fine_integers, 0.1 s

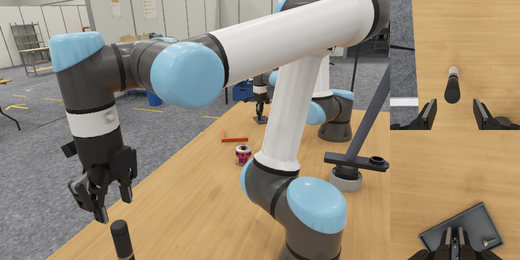R 458 -511 28, 0 0 -100, 12 -99 0, 8. L 386 667 283, 1 0 -100, 0 -100 0, 56. Camera 34 938 586, 48 -79 -38, -87 -49 -8
45770,-51136,2826,31332,1875,-29,815,38608,66742,28310,31385,3,135,5579

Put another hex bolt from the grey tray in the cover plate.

45786,-50725,4126,31346,1875,-46,577,38607,66748,28314,31385,4,133,5579
